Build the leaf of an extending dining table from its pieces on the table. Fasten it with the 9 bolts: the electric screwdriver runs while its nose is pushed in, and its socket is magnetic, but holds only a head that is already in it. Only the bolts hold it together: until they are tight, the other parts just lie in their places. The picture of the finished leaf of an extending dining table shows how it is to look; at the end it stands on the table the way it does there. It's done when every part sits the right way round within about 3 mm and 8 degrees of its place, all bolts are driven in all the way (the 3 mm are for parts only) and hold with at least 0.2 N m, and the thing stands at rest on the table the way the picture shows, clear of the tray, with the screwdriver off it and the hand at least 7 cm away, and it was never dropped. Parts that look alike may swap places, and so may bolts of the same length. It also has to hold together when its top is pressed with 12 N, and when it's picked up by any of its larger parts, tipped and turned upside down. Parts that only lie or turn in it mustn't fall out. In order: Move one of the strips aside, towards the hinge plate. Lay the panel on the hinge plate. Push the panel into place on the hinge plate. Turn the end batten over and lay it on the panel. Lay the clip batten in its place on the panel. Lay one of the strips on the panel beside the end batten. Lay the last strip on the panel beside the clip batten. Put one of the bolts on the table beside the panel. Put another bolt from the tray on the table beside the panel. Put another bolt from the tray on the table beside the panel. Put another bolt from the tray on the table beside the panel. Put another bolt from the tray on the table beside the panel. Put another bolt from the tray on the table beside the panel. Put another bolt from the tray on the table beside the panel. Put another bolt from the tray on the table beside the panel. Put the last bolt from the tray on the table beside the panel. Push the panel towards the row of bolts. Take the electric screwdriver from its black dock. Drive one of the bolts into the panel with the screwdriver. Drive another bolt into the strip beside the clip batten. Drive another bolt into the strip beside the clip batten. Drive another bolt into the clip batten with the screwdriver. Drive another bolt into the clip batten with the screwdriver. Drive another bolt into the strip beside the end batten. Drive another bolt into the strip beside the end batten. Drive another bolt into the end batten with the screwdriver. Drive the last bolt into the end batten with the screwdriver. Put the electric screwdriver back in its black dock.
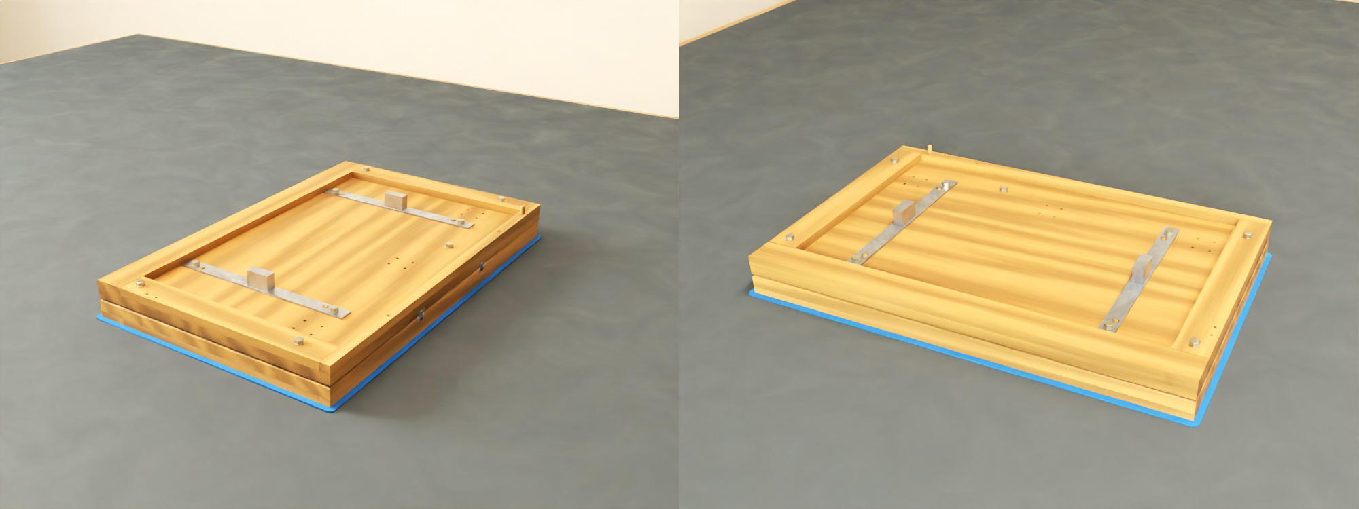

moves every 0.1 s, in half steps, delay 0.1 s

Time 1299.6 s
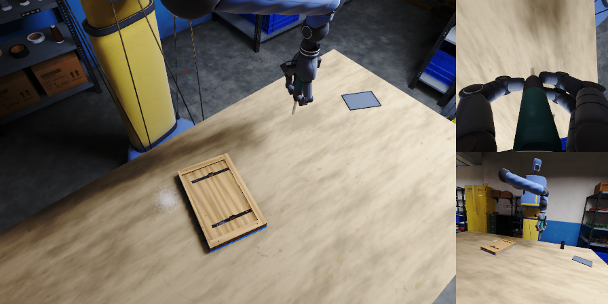C554 R557690434500600501480499598021t500478657i515520659m485523659e470564373

B509457451
B507464459
B505474471
B503486484
hold
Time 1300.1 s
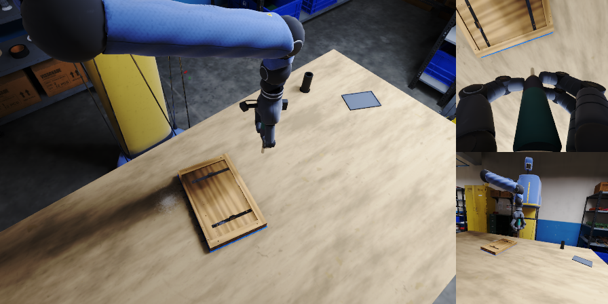C554 R530690398500600501495499600021t500478657i515520659m485523659e440564354

hold
hold
hold
hold
hold
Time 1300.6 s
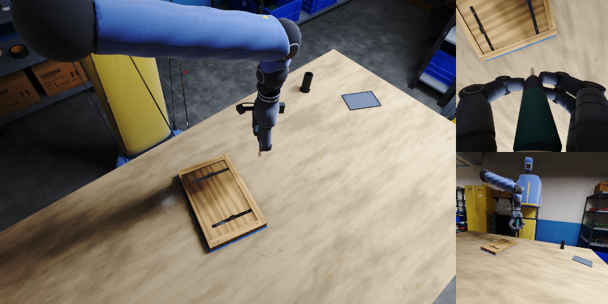C554 R530690398499600501495499600021t500478657i515520659m485523659e440564353

hold
hold
hold
hold
hold
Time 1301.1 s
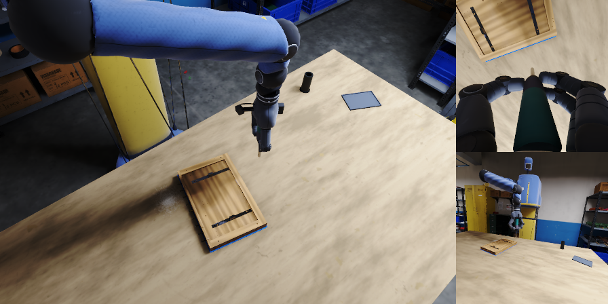C554 R530690397500600501495499600021t500478657i515520659m485523659e440564353

hold
hold
hold
hold
hold
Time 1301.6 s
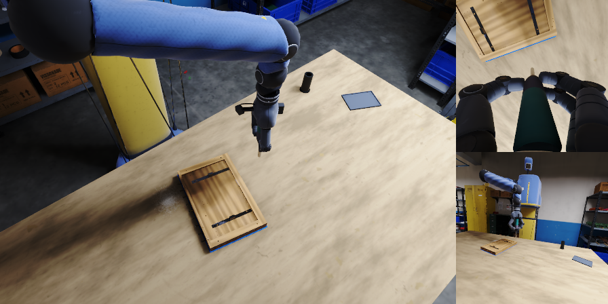C554 R529690397500600501495499600021t500478657i515520659m485523659e440564353

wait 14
Rm500486494
hold
hold
hold
hold
hold
hold
hold
hold
hold
hold
R497494501503504499500
R492492499507510499500
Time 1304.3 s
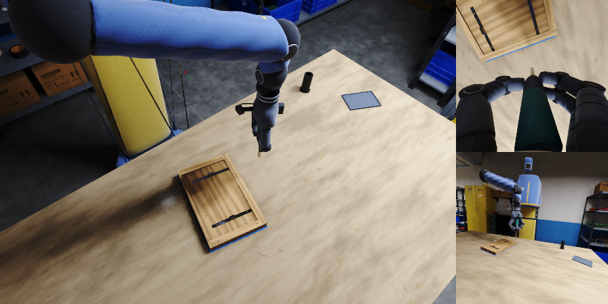C554 R529690397500600501495499600021t500478657i515520659m485523659e440564353

R481496492516520498500m500485493
R467500486526532495500
R456504482533542492500
R450504480538546492500
R448506479541548489500i500489495
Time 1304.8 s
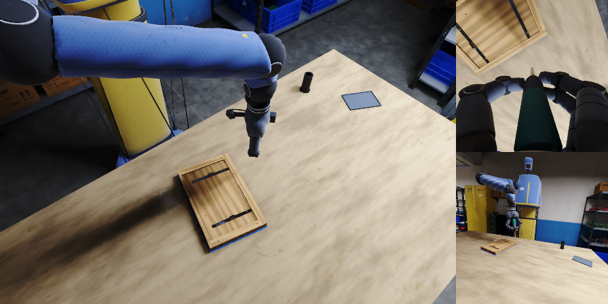C554 R522690394507598520521479596021t500478657i515520659m485523659e416574343

R447506481538550485500t500515491
R446506484535548482500e331556470
R446506484535548478500e326550481
R447506483534548475500t500515492
R446508484531548472500
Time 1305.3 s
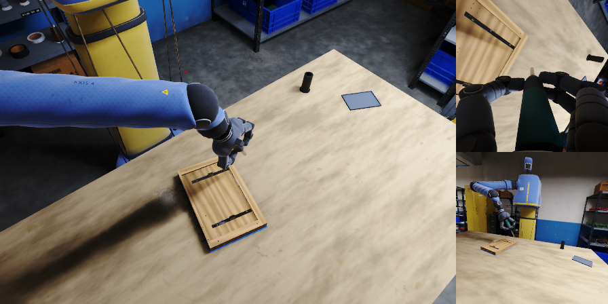C554 R509692390534584542551446567021t500478657i515520659m485523659e373589336

R446508484527548470500
R448506485524548467500
R450506486521546465500
R453506489518544466500e355550553
R456506491515544467500
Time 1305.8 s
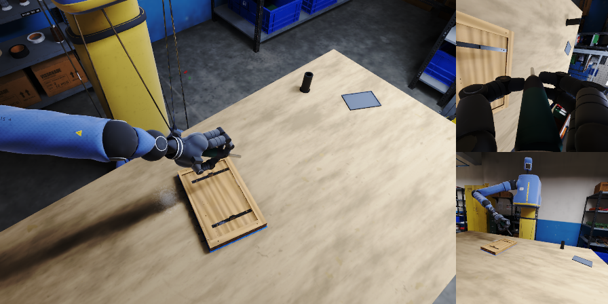C554 R498694385567564538555423534021t500478657i515520659m485523659e338602344

R458504492512544466500
R455506493510544465500
R454506492506542464500
R455508495502542464500
R459508494500542463500e447562571
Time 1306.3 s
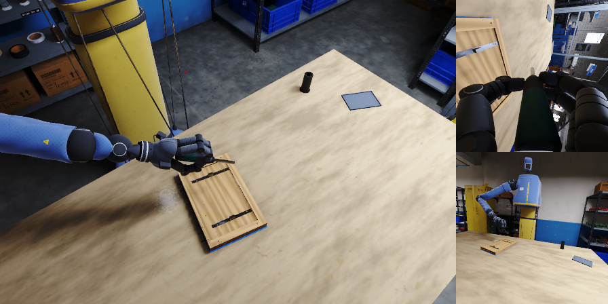C554 R486696381593536510535407506021t500478657i515520659m485523659e307617363

R459508494500542463500
R458508492497544464500
R463508496497538471500
R472506499498530478500
R487502501499518487500
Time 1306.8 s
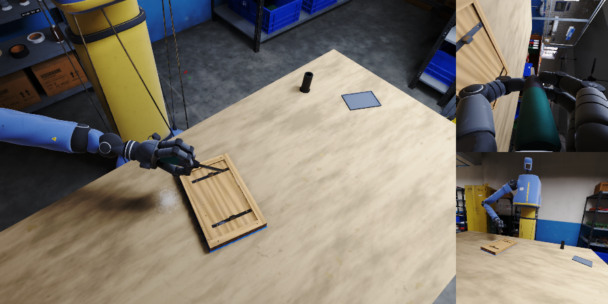C554 R476697378597511480511401499021t500478657i515520659m485522659e301631378

hold
R502496501499504497500
hold
hold
Rt500515491
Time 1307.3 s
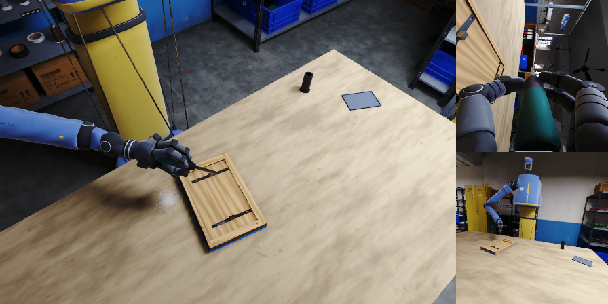C554 R474698378596504472504400499021t500478657i515520659m485522659e301636383

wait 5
R501498503499500502500
hold
R498496504
hold
hold
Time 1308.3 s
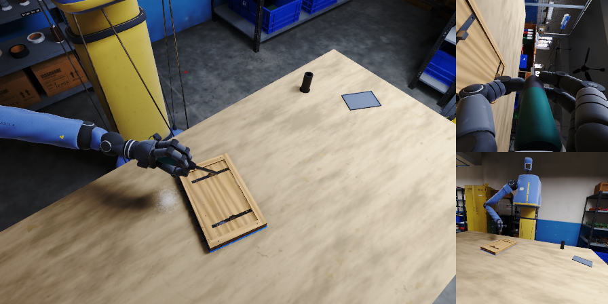C554 R474698378596505472505400499021t500478657i515520659m485522659e301636383

hold
hold
hold
hold
R501496503
hold
hold
hold
hold
hold
hold
hold
hold
hold
hold
Rm500486494
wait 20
R495498502504500502500i500490496
R487502501511498505500
R468506500525496508500
R448512496538494513500e453438472
R434516493547494517500
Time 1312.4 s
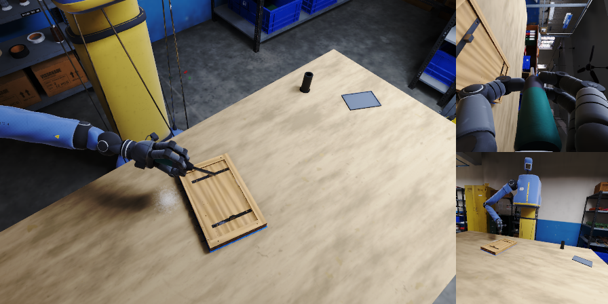C554 R470699377596512475508401487021t500478657i515520659m485523659e295630380

R431520489553494519500
R429522493554492520500
R431520496556492521500
R431520494556492523500e465414470
R431520489556492523500
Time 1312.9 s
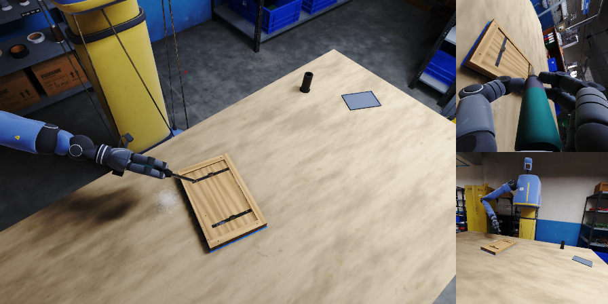C554 R453706376594533489523418448021t500478657i515520659m485523659e284613375

R427520488555490524500
R426520491555490524500
R430518491553492524500
R433520490550492525500
R448516494539492520500
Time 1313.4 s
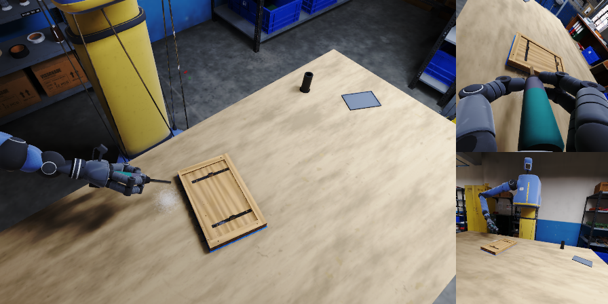C554 R434712373585550516540458418021t500478657i515520659m485523660e278597370

R465510495529494514500m500485493
R481504499516496509500
hold
Ri500489495
hold
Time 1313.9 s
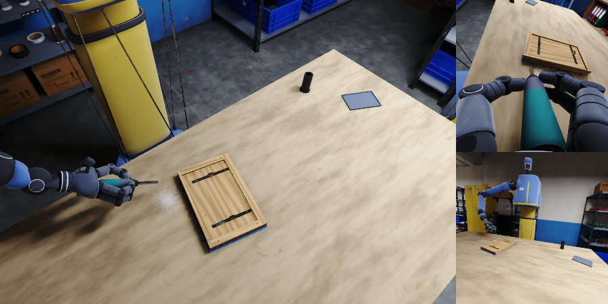C554 R426716372579553531546482413021t500478657i515520659m485523660e279594368

hold
hold
hold
hold
hold
Rt500515492
hold
hold
hold
Rm500485492
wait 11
Rt500514493
hold
hold
hold
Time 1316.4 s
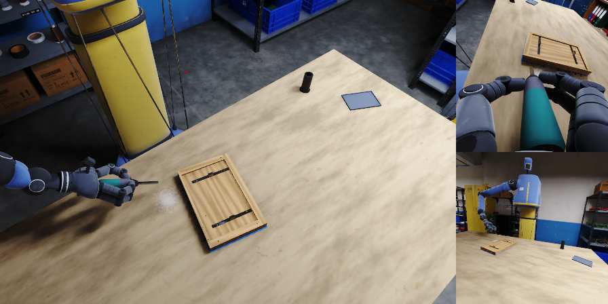C554 R426716372579553531546482413021t500478657i515520659m485523660e279594368

hold
hold
hold
hold
hold
hold
hold
hold
hold
hold
hold
hold
hold
hold
hold
hold
Rm500484492
hold
hold
hold
hold
hold
hold
hold
hold
hold
hold
hold
hold
Rm500484491
hold
hold
hold
hold
hold
hold
hold
hold
hold
hold
hold
hold
Rt500514493
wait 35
Rt500514494
hold
hold
hold
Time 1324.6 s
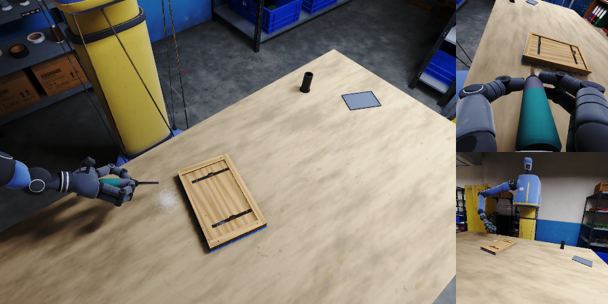C554 R426716372579553531546482413021t500478658i515520659m485523660e279594368

hold
Rt500515493
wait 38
R499492502
R499486502
R499476502e496482494
R501466503
R502448501i500490496
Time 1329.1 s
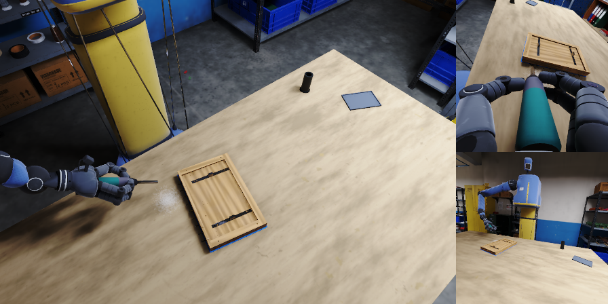C554 R426712372579553531546482413021t500478658i515520659m485523660e278591367

R500432500
R499414502
R498408504
R498422504
R501446503
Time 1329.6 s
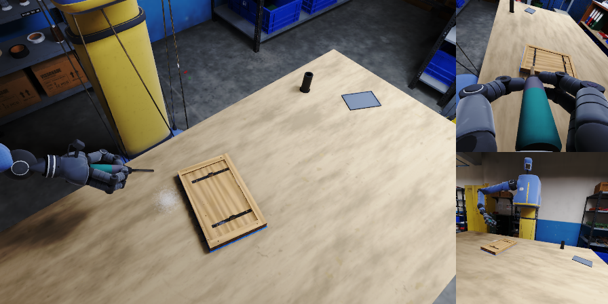C554 R426694372579554530546481413021t500478658i515520659m485523660e273581368

R503472503
hold
hold
hold
hold
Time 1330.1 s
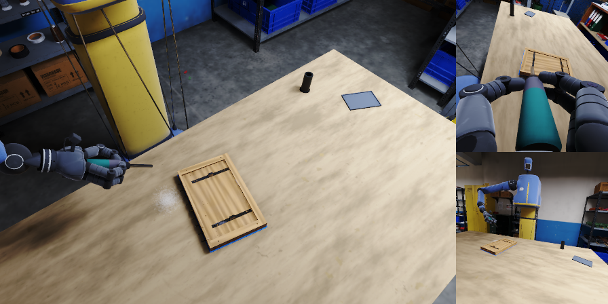C554 R426689372579553531546482413021t500478658i515520659m485523660e271578368

hold
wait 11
B500502500
B500507500
B500516500
B501525500
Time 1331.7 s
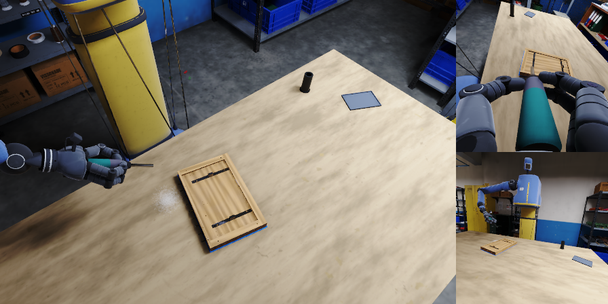C554 R427690373579553531546482413021t500478658i515520659m485523660e272578369

B501534499
Rt500515492 B501542499
B501549500
B501555500
B501561499
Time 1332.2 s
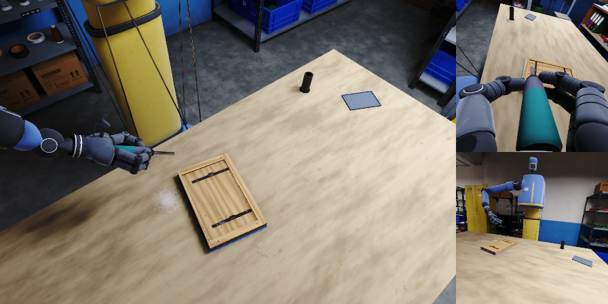C554 R444689386579553531546482413021t500478657i515520659m485523660e287578380

B501566499
B501569499
B501572500
B501573500
B501573499
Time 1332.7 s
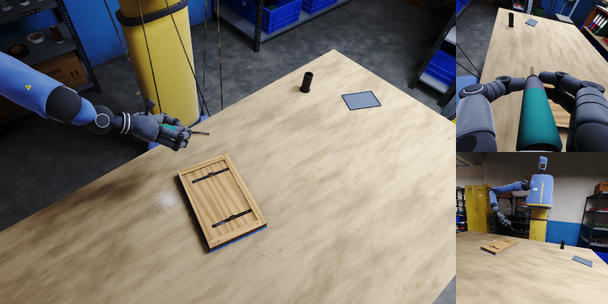C554 R472689407579553530546482413021t500478657i515520659m485523660e314578401

B501573499
B501570499
B501567500
B501563500
B501558499
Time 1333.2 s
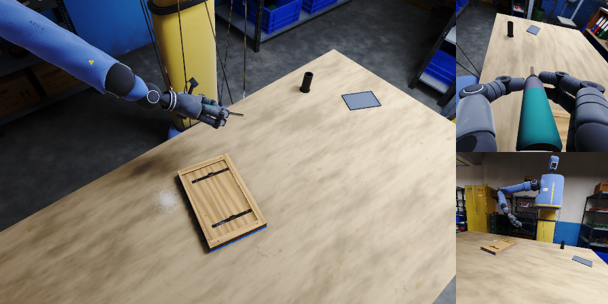C554 R504689431579553530546482413021t500478657i515520659m485523660e349578427

B501552499
B501544500
B501536500
B501528500
B500520500
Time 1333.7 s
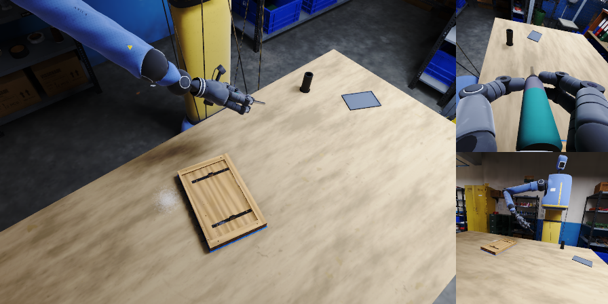C554 R520689443579553530546482413021t500478657i515520659m485523660e364578439

B500511500
hold
hold
hold
hold
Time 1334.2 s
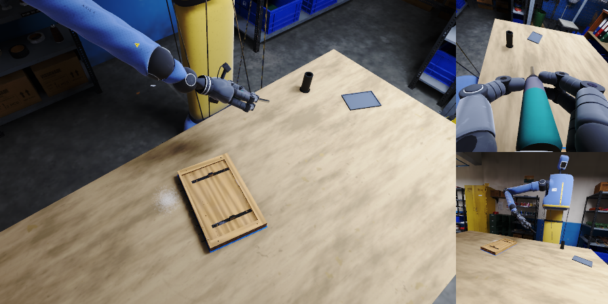C554 R523690445579553530545482413021t500478657i515520659m485523660e368578442

hold
hold
hold
R499496502
hold
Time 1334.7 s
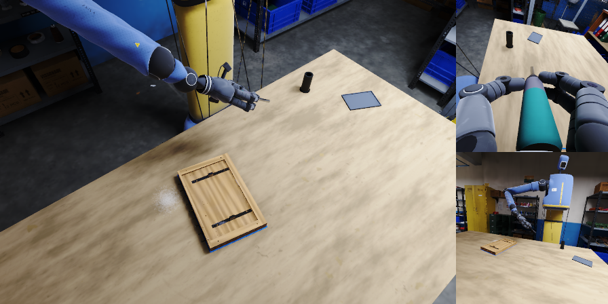C554 R524689445579553530546482413021t500478657i515520659m485523660e368578442

hold
hold
hold
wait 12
R502494505499498502500
R512492513496494505500
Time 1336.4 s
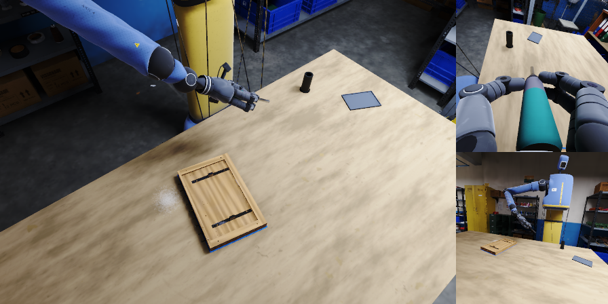C554 R523689445579553530546482413021t500478657i515520659m485523660e368578442

R525492523494488509500
R544494540490478515500
R562492555487470523500
R570492567483464526500
R570492572483462526500
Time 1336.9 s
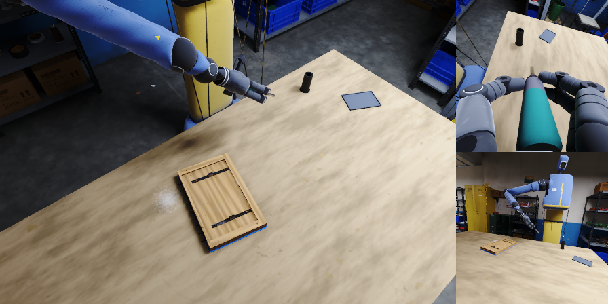C554 R535689456563567539565482426021t500478657i515520659m485523660e382586434

R573494575479462524500e626546439
R573492575478462523500
R569492574476462523500
R569492574476462521500
R566494570477464519500
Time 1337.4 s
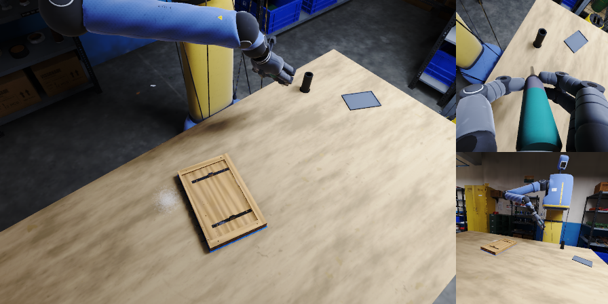C554 R551689473538582542586485452021t500478657i515520659m485523659e409596423

R565494568475466518500e675518463
R564496567474466515500
R564494567473466513500
R562494566474468511500
R562494566475468509500e676480496
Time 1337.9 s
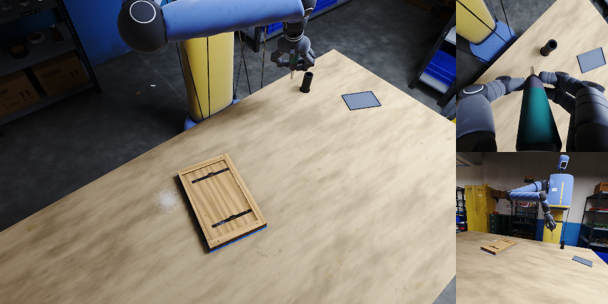C554 R567689489516594532598489483021t500478658i515520659m485523659e454602415

R562494566475468507500e685444495
R562492564474470505500e689418501
R559494563474470505500e677434520
R556494564475470503500
R557494566473470502500
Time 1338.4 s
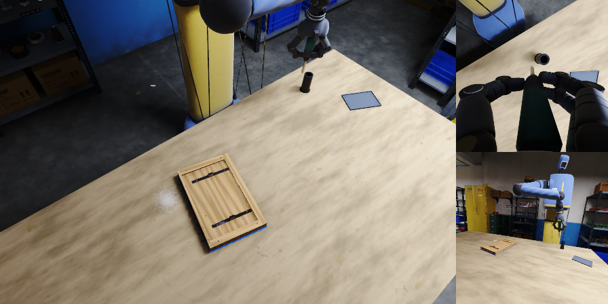C554 R583689505505599513599494512021t500478658i515520659m485523659e501590416

R550494557478474502500e638466554
R537494541484480502500e605446538
R519496523491488501500e563452519
R506496511
hold
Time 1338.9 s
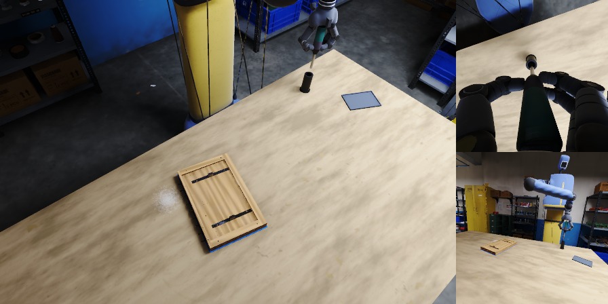C554 R593689515503600499595498531021t500478658i515520659m485523659e534581428

hold
hold
hold
hold
hold
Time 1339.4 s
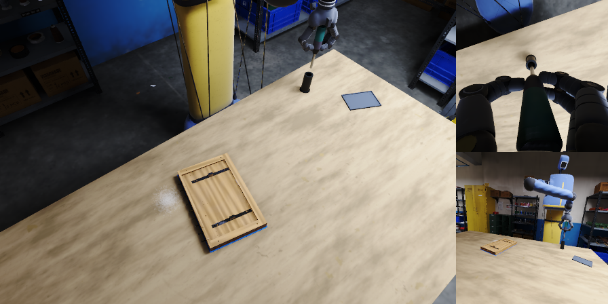C554 R593688515503600500595498531021t500478658i515520659m485523659e534581428

R501496503
hold
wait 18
R499506502e496496498
R497520501e497492497
R497536501502500501500e503480497
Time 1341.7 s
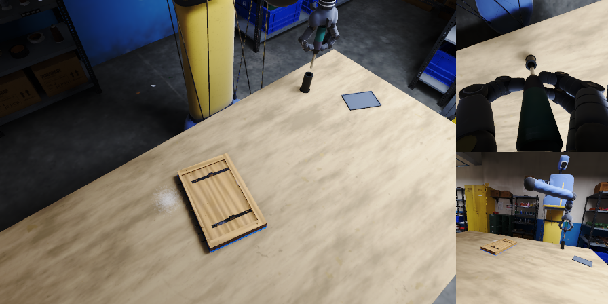C554 R593689515503600500595498530021t500478658i515520659m485523659e534580428

R499550502e513470499
R500554500e510484502
R499558502
R500556504
R500554504e491536505
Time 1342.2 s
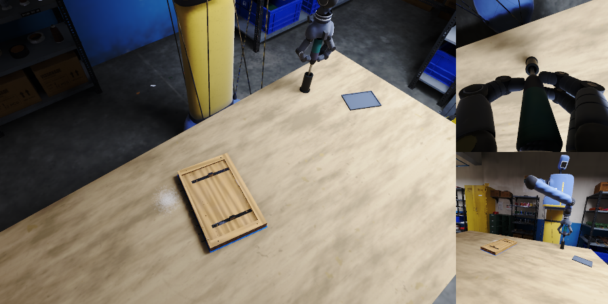C554 R592703514502600500595498530021t500478658i515520659m485523659e537578429

R501540503
R501524503
R501510503
hold
hold
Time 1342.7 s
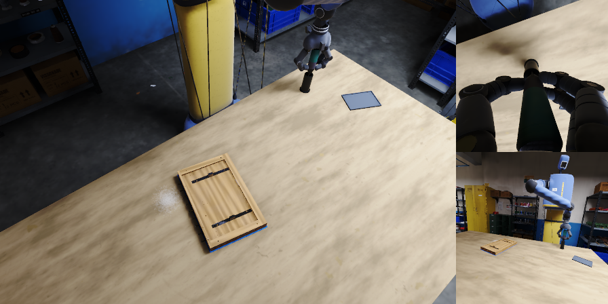C554 R592713514502600500595498530021t500478658i515520659m485523659e536585431

hold
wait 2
R499500502
R500504500
R500506500i500490495
R499506502
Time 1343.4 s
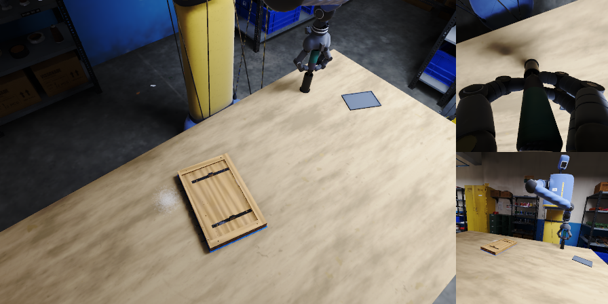C554 R592713514502600500595498530021t500478658i515520659m485523659e536586431

R499506502
R499506502
R501506503
R500506504
R500506504
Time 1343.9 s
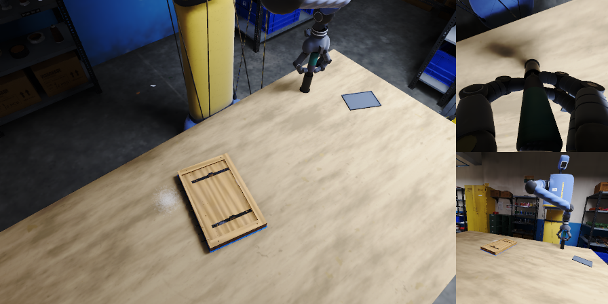C554 R592716514502600500595498530021t500478658i515520659m485523659e535587431

R500506504
R501504503
R501502503
R501494503
hold
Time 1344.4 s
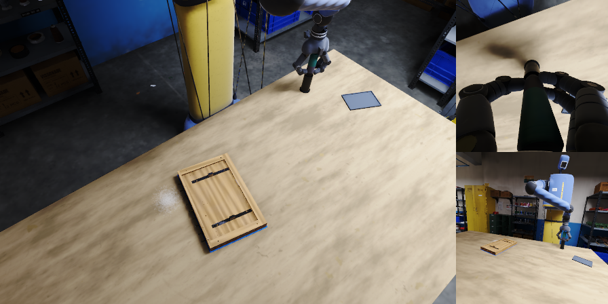C554 R592718514502600500595498530021t500478657i515520659m485523659e535589432

hold
hold
hold
hold
hold
hold
hold
hold
Rm500485492
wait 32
Rt500510495i500493497m500490495
Rt500502499i500498499m500497499
R501496503t500499500i500501500m500501500
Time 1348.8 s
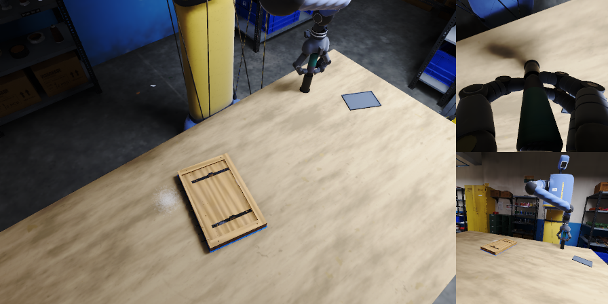C554 R592717514502600500595498530022t500477658i515520659m485523659e535588432

Rt500498500i500502500m500502500
Rt500497500i500504500m500503500
Rt500495500i500507500m500505500
Rt500494500i500508500m500506500
Rm500503500
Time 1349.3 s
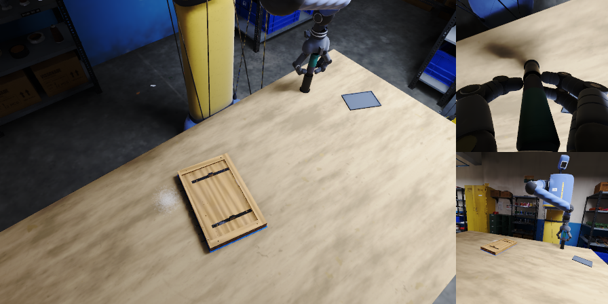C554 R592717514502600500595497530033t500471658i515527659m485528660e535588432

hold
Ri500501501
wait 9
R501500503
R501502503
R499504502
